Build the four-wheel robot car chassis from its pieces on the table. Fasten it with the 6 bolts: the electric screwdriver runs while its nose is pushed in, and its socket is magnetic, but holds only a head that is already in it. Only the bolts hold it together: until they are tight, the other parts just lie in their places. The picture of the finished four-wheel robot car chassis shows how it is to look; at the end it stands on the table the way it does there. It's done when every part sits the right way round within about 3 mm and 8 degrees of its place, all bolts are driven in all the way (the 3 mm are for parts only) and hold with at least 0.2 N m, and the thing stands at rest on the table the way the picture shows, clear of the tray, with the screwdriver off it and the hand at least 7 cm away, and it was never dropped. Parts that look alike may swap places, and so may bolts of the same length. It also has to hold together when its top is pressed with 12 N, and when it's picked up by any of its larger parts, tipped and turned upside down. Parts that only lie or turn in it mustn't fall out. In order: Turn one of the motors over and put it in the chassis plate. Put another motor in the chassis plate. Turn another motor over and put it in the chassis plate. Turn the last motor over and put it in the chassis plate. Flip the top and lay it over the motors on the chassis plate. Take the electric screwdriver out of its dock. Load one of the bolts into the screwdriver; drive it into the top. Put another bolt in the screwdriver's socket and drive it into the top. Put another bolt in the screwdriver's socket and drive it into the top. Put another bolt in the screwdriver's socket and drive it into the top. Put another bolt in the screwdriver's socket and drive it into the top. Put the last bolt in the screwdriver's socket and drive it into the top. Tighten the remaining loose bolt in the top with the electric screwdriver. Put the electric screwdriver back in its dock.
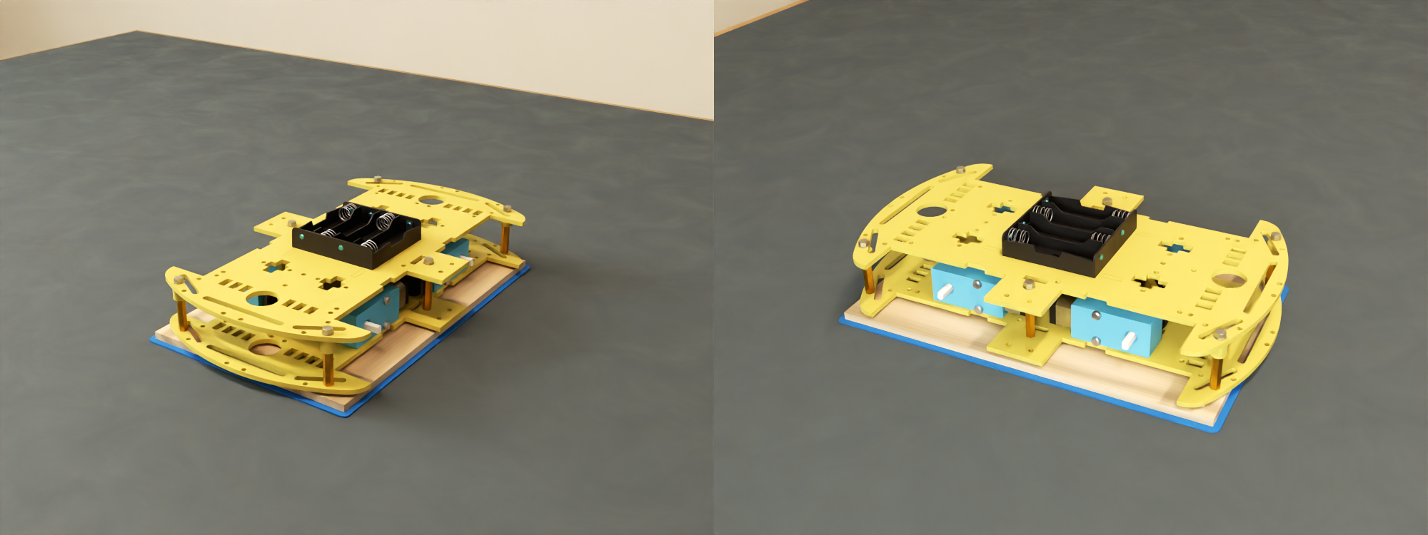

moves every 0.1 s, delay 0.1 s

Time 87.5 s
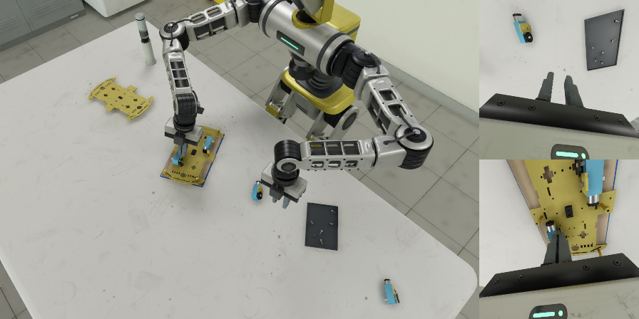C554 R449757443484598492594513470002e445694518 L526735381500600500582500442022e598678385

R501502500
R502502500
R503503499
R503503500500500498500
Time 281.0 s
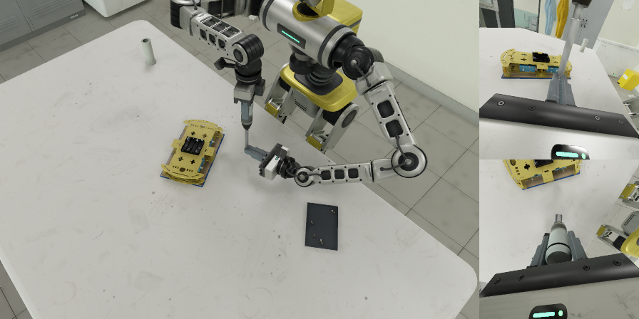C554 R504703438500600500529500596035e460657495 L503745439419510557557500582002e611706396

hold
L500499500500500500514
L500499500500500500507
R500500500 L500501500500500500497
L501502499500500500497
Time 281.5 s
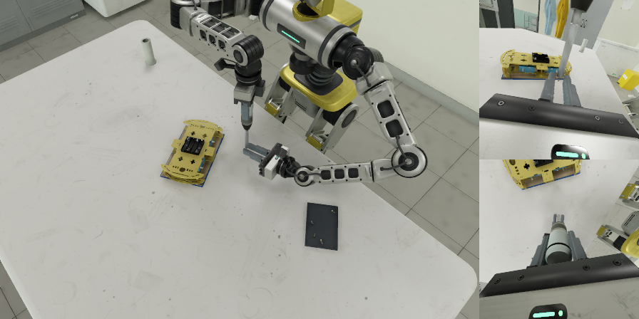C554 R504703438500600500529500596035e460658495 L503744439419510557558500582011e611706395

hold
R501498500 L500500500500500500497
hold
R500497500
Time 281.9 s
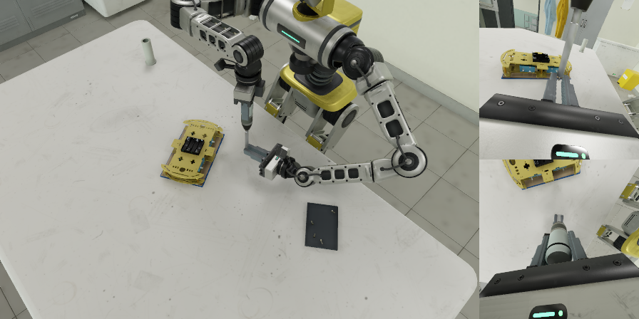C554 R504703438500600500529500596035e460658495 L503745438419509557558500582011e611706396

R500494499
R500490500
R500487501
R500489501
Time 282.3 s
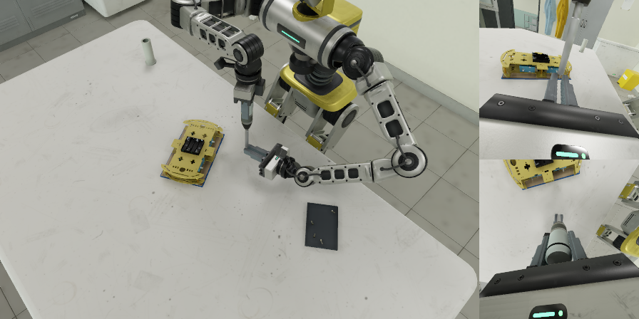C554 R504701438500600500529500596035e461657495 L503745438419509557558500582008e611706396

hold
hold
hold
hold
hold
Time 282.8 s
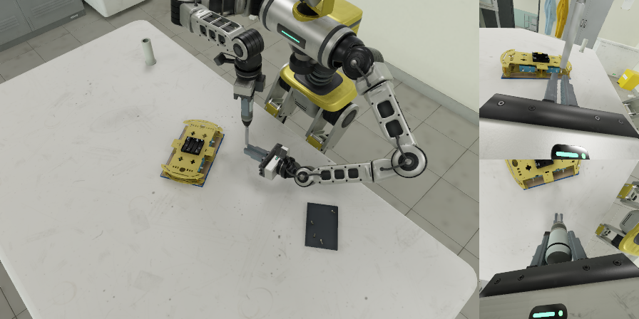C554 R504699438500600500529500596035e461656495 L503745439419509557558500582008e611706396

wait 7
R496499500 L502500499
R490500499 L505500496
R480501497 L511500491501498496500
R470502494 L517501485503497490500
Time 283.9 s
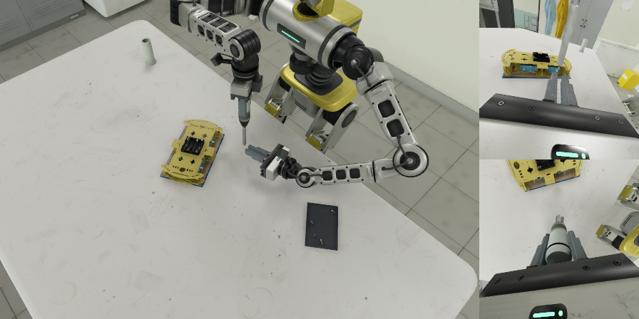C554 R499699438500600500529500596035e459656497 L505745437418511557557498582008e613704395

R460503491 L522503477505495482500
R453504489 L525506469508493474500
R453504490 L525508467509491470500
R460504493500500501500 L522508470508490471500
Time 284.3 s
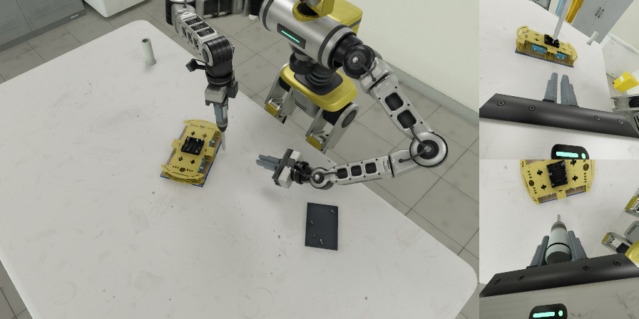C554 R483701434500600500529500596035e456658499 L514746426420530552546476585008e618694394

R465504495 L520507473508490472500
R466504495 L520506473508489473500
R463503494 L521504473507487473500
R462503494 L522503473506485472500
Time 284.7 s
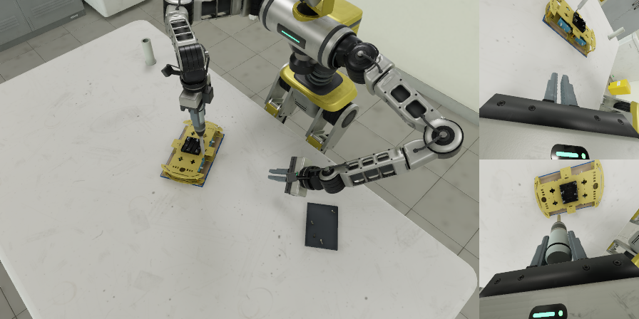C554 R467703432500600500529500596035e454661502 L523749414430556544518454587008e623683395

R459504494 L525504470505481471500
R456507493 L529506466504477469500
R457509493 L531506463503474468500
R461510493 L532506459501471468500
